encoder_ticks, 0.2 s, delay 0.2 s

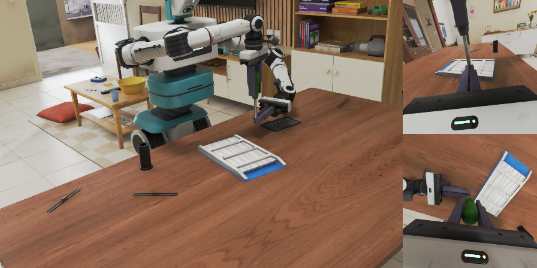R joints 103 0 -87 80 -78 95 -112, 420 71 207, 0 0 -100, 21 -98 0, 35. L joints 25 59 -56 103 156 -39 72, 418 80 85, 20 -97 -11, -98 -21 0, 2. Torso joints 301. Base. Camera 1553 -1097 722, -73 57 -39, 64 77 -7
3216,2047,1058,2953,1163,3130,778,35,2335,2718,1413,3217,3820,1600,2864,2,301,0,0,2048

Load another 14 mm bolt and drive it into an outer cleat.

3216,2043,1057,2944,1163,3131,773,0,2337,2717,1413,3219,3820,1602,2866,0,301,0,0,2048
